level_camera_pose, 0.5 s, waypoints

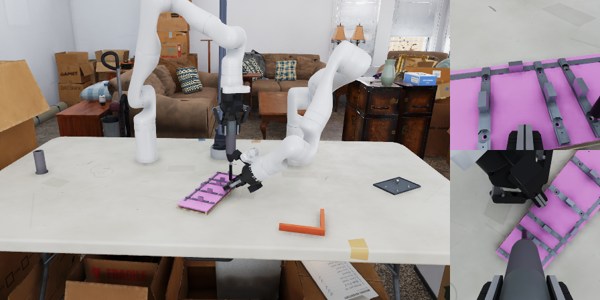R 22 356 1252, -1 100 1, -97 -1 -24, 38. L 15 546 1175, -66 59 46, 57 0 82, 0. Camera 585, 0 33 94, 100 0 0
R505589563499600501403499476038 L504636544434559546557500582000

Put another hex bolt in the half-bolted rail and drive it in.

R505590563499600501403499476028 L504637544434560545557500582000
